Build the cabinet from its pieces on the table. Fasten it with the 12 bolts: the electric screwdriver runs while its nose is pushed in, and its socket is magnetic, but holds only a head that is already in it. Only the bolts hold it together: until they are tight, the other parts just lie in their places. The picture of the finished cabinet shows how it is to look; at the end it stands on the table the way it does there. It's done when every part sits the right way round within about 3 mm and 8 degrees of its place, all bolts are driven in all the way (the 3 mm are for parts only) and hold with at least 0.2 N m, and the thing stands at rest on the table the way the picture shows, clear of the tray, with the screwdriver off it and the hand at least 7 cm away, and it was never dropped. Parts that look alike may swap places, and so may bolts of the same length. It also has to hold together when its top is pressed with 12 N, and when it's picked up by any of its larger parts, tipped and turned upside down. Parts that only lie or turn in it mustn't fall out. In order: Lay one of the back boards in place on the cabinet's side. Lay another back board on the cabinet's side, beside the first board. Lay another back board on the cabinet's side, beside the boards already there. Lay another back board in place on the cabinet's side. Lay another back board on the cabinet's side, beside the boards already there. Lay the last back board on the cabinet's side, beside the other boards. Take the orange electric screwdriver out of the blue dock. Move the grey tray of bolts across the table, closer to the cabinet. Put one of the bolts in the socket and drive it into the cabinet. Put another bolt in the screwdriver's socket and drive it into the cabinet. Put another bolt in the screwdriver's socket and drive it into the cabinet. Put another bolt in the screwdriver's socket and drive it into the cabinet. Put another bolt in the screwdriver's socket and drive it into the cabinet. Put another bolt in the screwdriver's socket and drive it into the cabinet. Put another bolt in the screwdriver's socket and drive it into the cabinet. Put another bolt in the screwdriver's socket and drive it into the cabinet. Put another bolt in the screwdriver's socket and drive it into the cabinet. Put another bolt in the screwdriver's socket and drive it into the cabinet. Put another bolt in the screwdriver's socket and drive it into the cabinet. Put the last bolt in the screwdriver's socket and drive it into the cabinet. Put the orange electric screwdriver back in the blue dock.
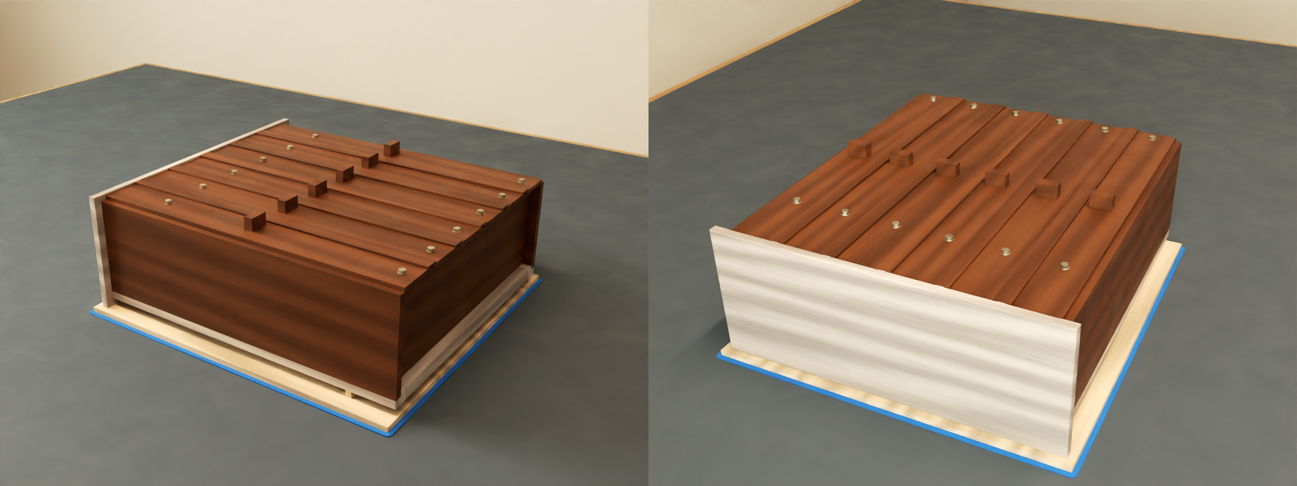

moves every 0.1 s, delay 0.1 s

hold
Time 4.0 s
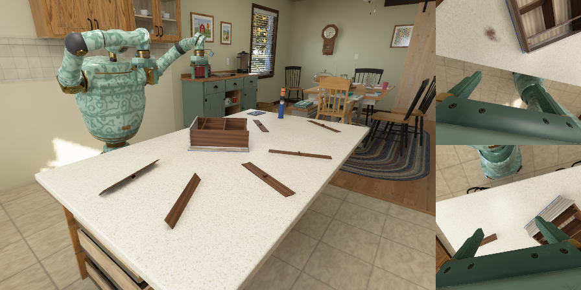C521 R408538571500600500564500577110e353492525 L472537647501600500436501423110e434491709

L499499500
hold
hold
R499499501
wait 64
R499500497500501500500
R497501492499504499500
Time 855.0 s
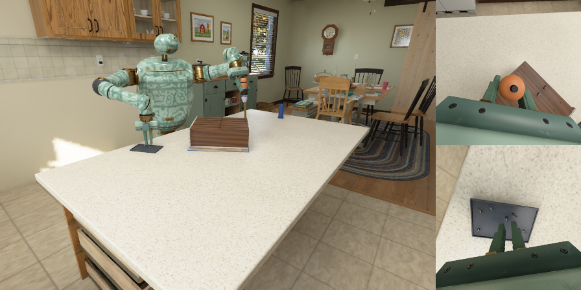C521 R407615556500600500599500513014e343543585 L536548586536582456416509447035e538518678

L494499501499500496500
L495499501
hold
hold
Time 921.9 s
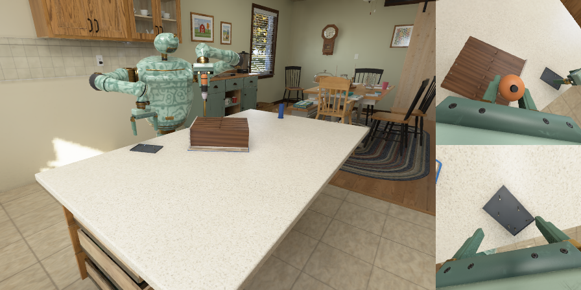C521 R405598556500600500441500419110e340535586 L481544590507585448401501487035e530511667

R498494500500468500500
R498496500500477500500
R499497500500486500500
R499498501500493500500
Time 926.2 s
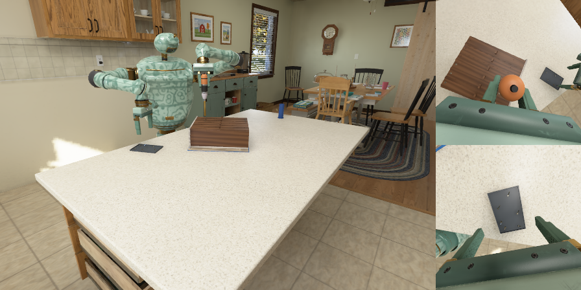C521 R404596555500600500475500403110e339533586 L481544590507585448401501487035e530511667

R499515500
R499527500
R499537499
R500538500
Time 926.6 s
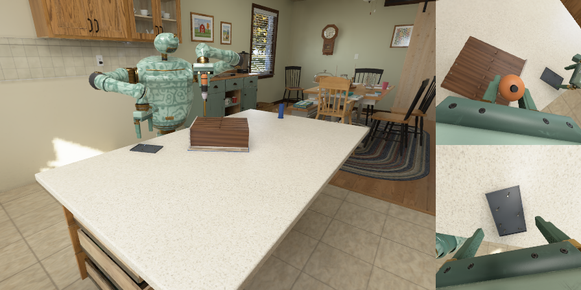C521 R404605555500600500476500403110e340539586 L481544590507585448401501487035e530511667

R500533501
R500524501
R500517501
R500510501
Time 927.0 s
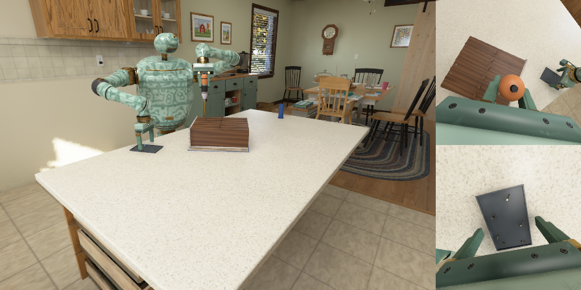C521 R404618555500600500476500403110e342545586 L481544590507585448401501487035e530511667

R499506501
hold
hold
R500499501499500500470
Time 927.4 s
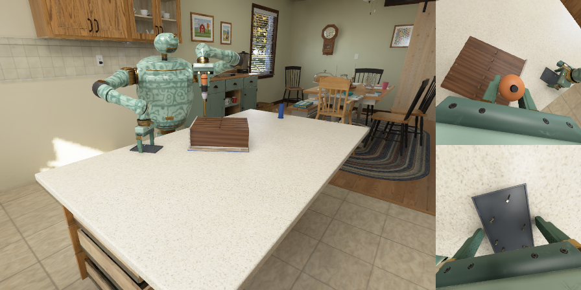C521 R404621555500600500475500403110e342546586 L481544590507585448401501487035e530511667

hold
hold
hold
hold
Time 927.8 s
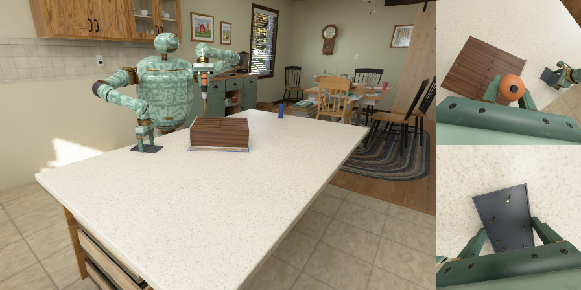C521 R404621556500600500475499403096e342546586 L481544590507585448401501487035e530511667

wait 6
R500498500
R500497501
R500494501500501500500
R500491501500502500500
R500489501500505499500
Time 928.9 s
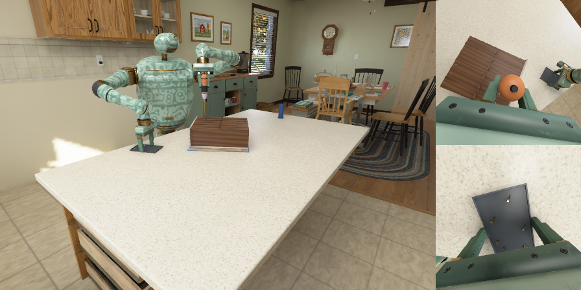C521 R404620555500600500475500403096e341546586 L481544590507585448401501487035e530511667

R500491501500511499500
R500491501500515500500 L499498502
R500493501500517501500
R500495501500518500500
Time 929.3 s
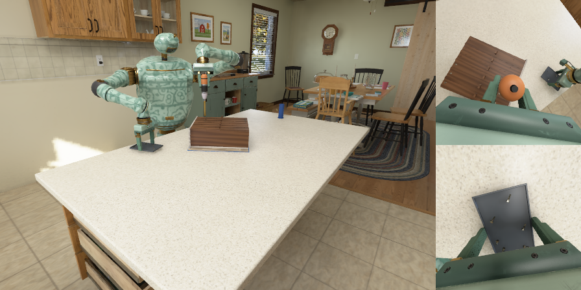C521 R404618555500600500458500409096e341545586 L481544590507585448401501487035e530511667

R500497501500519500500
R499497501499518500500
R500496501499518500500
R500496501500519500500
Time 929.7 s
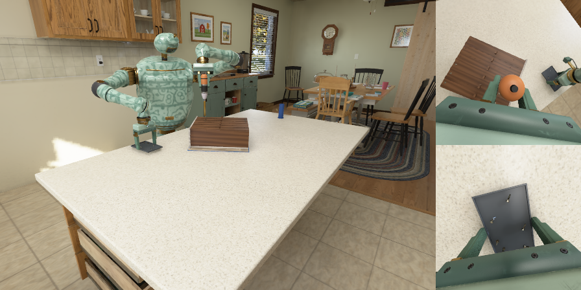C521 R404618555500600499434500425096e341547586 L481544590507585448401501487035e530511667

R500496501500519500500
R500497501500518500500
R499497502500518500500
R500497502500519500500
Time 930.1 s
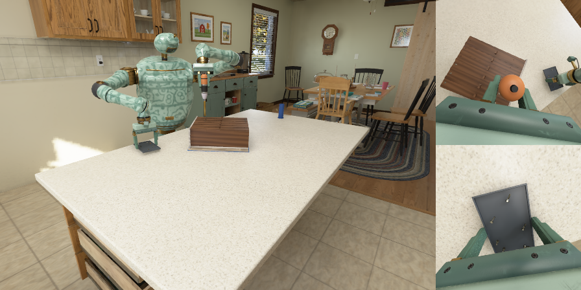C521 R404618555500600500415500447096e341548587 L481544590507585448401501487035e530511667

R500496501500519500500
R500496501500518500500
R500496501500518500500
R500498501500516500500
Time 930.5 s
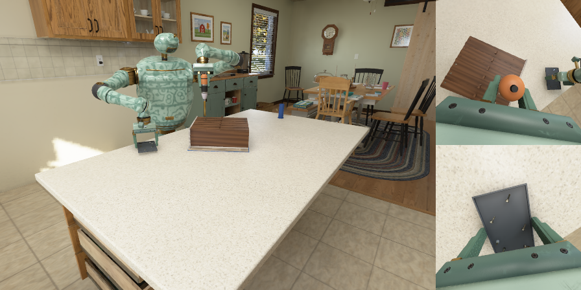C521 R404618555500600500404500474096e340549587 L481544590507585448401501487035e530511667

R500500501499512500500
R500502502499508500500
R500502502
R499502501
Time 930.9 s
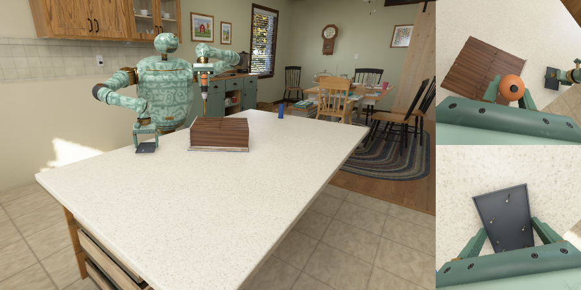C521 R404620556500600499400499490096e341551587 L481544590507585448401501487035e530511667

R499500501
R500498501500500500500
hold
hold
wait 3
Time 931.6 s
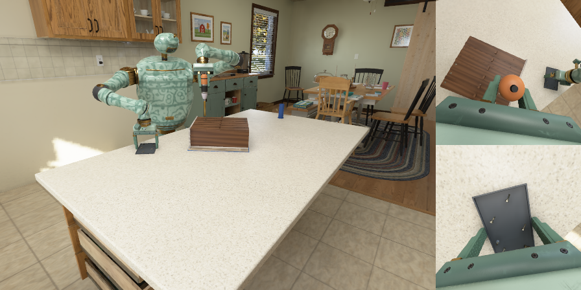C521 R404621556500600500401500490096e341551587 L481544590507585448401501487035e530511667

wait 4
R499501501500501500514
hold
hold
hold
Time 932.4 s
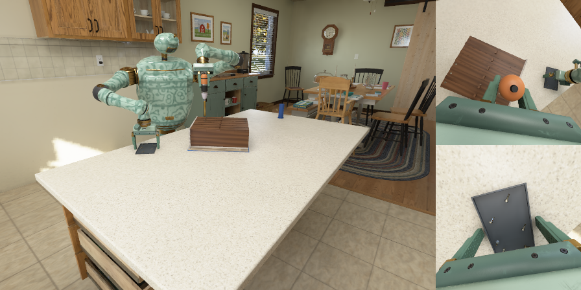C521 R404621556500600500400500491110e341552587 L481544590507585448401501487035e530511667

R500499500
R500496500
R500492500
R500485498
R501478497
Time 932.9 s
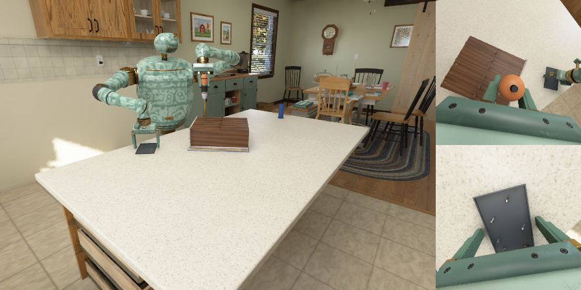C521 R404618555500600500400500491110e341550587 L481544590507585448401501487035e530511667

R501472496
R501471496
R501476497
R500484498
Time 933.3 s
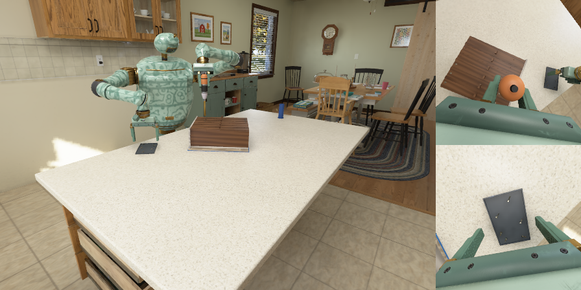C521 R405607553500600500400500491110e341544586 L481544590507585448401501487035e530511667

R500492499
hold
hold
hold
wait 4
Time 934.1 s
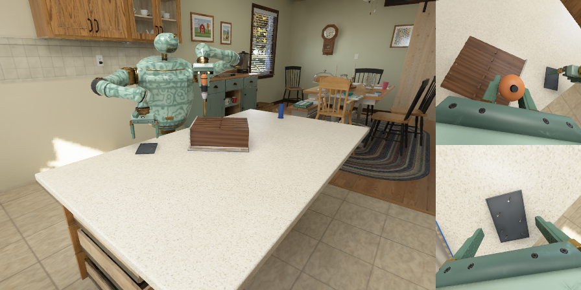C521 R405605553500600500400500491110e341543586 L481544590507585448401501487035e530511667

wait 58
R500499501500499500500
R500499500500495500500
R500500500500490500477
R501502499500484500500
R501503499500478500460
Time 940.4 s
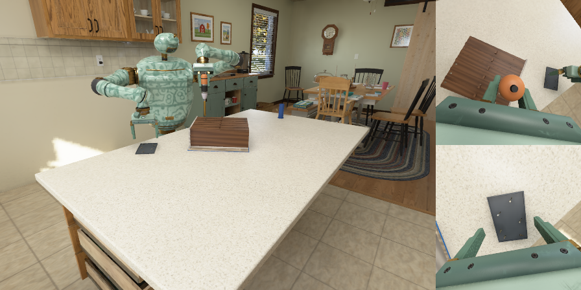C521 R405605552500600500403500476087e342542586 L481544590507585448401501487035e530511667

R501503499500476500460
R502502499500476500460
R502503499500474500468
R501503499500470500489
